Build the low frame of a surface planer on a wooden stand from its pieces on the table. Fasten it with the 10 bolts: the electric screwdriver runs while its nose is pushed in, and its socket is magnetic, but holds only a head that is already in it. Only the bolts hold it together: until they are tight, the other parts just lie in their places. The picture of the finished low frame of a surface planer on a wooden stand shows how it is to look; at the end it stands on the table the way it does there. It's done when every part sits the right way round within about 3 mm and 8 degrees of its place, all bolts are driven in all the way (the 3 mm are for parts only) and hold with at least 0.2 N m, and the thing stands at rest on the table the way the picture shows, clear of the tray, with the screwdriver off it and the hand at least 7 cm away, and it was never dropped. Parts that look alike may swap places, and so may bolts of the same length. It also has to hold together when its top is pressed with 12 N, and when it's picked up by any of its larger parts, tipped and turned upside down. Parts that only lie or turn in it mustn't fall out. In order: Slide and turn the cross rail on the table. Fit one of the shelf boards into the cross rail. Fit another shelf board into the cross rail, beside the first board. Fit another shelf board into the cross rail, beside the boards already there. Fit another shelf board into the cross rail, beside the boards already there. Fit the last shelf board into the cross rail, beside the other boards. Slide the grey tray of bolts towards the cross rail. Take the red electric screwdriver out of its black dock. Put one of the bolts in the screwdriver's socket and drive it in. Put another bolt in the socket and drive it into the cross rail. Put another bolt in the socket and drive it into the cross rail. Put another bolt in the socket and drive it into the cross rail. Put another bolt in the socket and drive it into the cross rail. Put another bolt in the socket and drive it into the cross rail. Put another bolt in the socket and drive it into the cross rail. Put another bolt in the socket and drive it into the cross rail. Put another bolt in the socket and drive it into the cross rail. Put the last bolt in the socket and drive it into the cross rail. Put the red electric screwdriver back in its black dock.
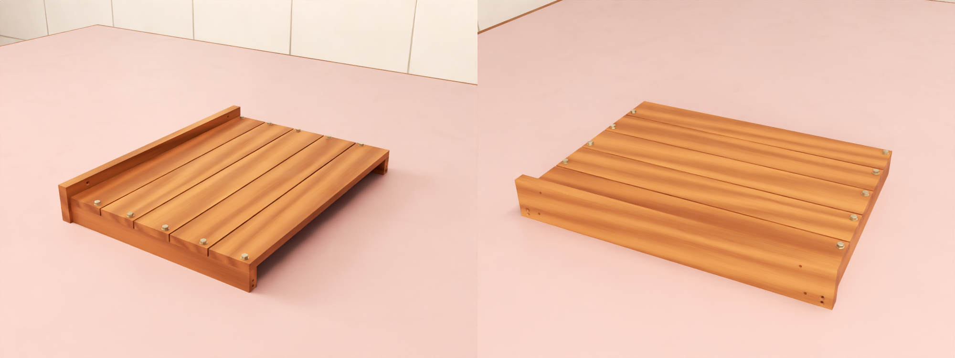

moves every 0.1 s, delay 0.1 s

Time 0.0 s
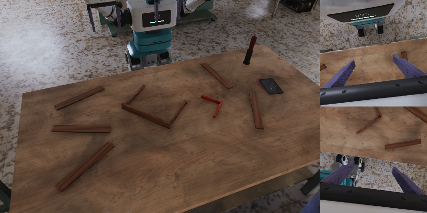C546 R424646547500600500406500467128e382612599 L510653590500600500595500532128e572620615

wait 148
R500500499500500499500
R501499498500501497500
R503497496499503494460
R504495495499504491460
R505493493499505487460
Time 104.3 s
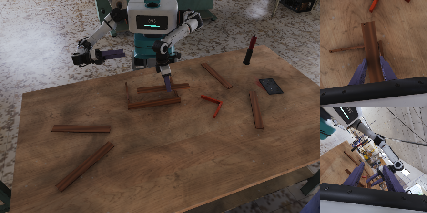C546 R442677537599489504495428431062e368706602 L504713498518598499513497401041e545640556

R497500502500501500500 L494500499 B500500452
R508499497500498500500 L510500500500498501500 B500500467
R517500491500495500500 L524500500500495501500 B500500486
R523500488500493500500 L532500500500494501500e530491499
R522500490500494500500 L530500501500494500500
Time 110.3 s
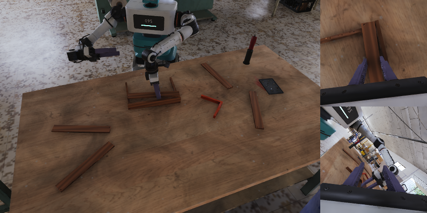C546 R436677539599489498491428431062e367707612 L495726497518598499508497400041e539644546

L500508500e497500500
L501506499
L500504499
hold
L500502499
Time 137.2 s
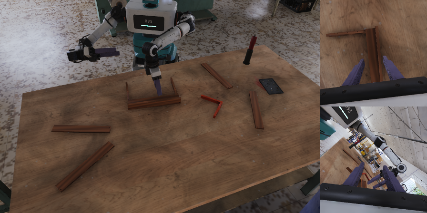C546 R436677539599489498491428431062e367707612 L497711491515599501523498403062e536641548

L548500502495489506500
L550501502495488506500e558491514
L549502503495488505500
L549501504495488505500
L550500505495488505500
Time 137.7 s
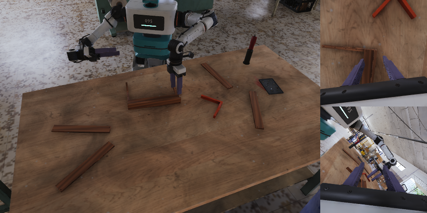C546 R436677539599489498491428432062e367707612 L523711492505600494543492410062e568636553

L551498504495489505500e548511524
L551497503495489505500
L551497502496488505500
L551497501496488504500
L551498502495488504500
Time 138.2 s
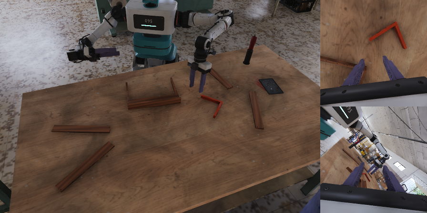C546 R436677539599489498491428431062e367707612 L551710493497599484563489423062e594641567

L552498503495488505500
L551499503495488505500
L549500502495488504500
L549499502495488504500
L551498502495488504500
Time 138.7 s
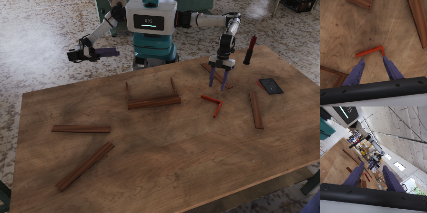C546 R436677539599489498491428431062e367707612 L579710494493596473580490441062e609651583

L552499502494488505500
L551499501494489505500
L551500502495489504500
L550500502495488504500
L551500503495488505500
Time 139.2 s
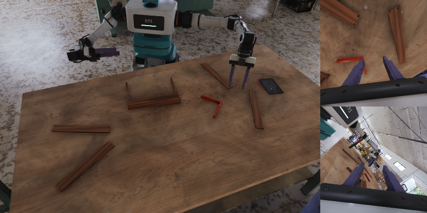C546 R436677539599489498491428431062e367707612 L608709495491592462592493461062e616660595

L550499503495488505500
L545500502495489504500
L537499500496491502500
L526500500497494501500
L515499500498496501500
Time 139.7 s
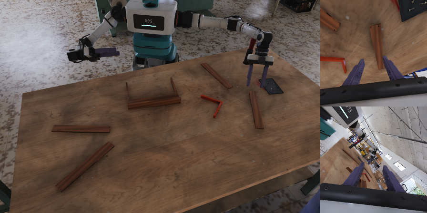C546 R436677539599489498491428431062e367707612 L633709496492587452598499482062e618663599

L507499500
hold
hold
hold
hold
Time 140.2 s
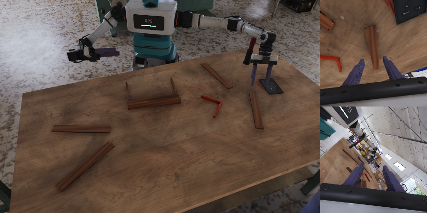C546 R436677539599489498491428431062e367707612 L637708496492586450599500485062e618663599

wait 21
L500503500
L500506498
L501513497500501500500
L500520495
L500526493
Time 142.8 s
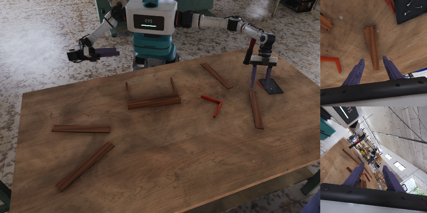C546 R436677539599489498491428431062e367707612 L637711495492586450599500484062e618663598

L500528490
L500528489500501500500
L499526489
L498522490
L499517492
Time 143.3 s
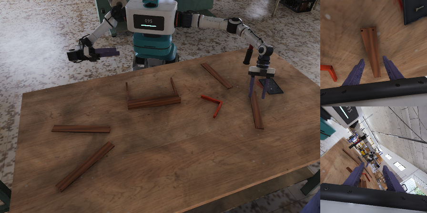C546 R436677539599489498491428431062e367707612 L637726489491587451599500483062e616663593

L499512494
L499509495
L499506496
L500503498
L499501499500500500460
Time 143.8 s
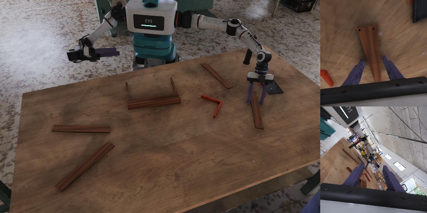C546 R436677539599489498491428431062e367707612 L636733486492587451599500483062e614664588

L499501499500500500460
L500501499500500500460
hold
L500501500500500500460
L499501500500500500460
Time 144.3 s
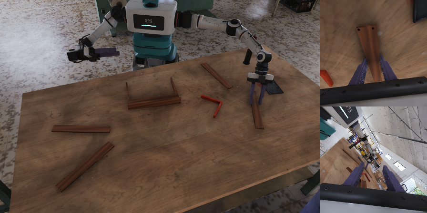C546 R436677539599489498491428431062e367707612 L637733486492586450599500483042e614664588

L499501500500500500490
L499499500500500500490
L499496500500500500490
L500490500
L501485499e500493500
L502482500
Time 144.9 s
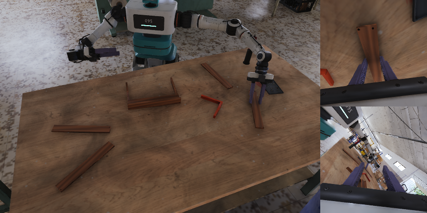C546 R436677539599489498491428431062e367707612 L636731486492587451599500483041e614663589

L501481500
L501485500
L501489500
L501494500
L500497500
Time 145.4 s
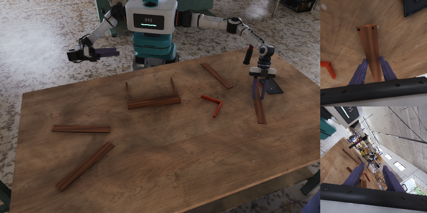C546 R436677539599489499491428431062e367706612 L637723486492587451599500483041e614661589

hold
hold
hold
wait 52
R504500497501501501500 L497499500500500501500
R509500494501501502500 L492497501501499503500
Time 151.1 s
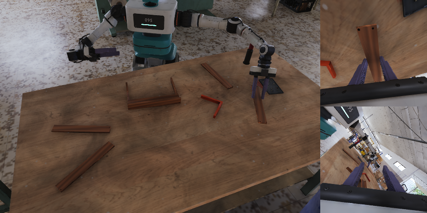C546 R436677539599489498491428431062e367706612 L637722486492587451599500483041e614661589

R518499491502502504500 L484492503503499507500
R528498486504505506500 L476488505505499510500
R537498481505506507500 L468484505507498512500
R542500477505507508500e506490481 L463482505508497514500
R544501475504508509500 L461481504509497516500
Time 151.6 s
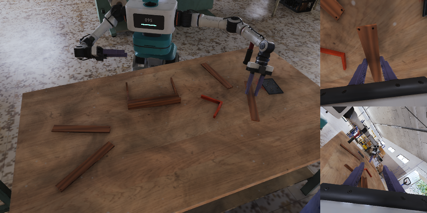C546 R451676531600500491493432427062e369705607 L624716488478588458598518487041e613659588

R544501476502509509500 L460480505509497516500
R545501476500509508500 L460481505509497516500
R545500477499508507500e512486477 L460481505508498516500
R545499477497508507500 L459482506508498516500
R545499477496509507500 L458482507508497516500
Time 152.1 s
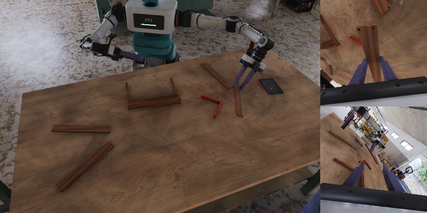C546 R476676518596515477493432427062e375698594 L602705491454584471588547498041e610656582

R546498476495508505500 L458481507508497516500e498496498
R546497475493508504500 L459479507508498516500
R546497475491507504500e528485477 L460477506509497516500
R545496476489506503500 L461478506509497516500
R541498477490506502500 L461479506508497516500
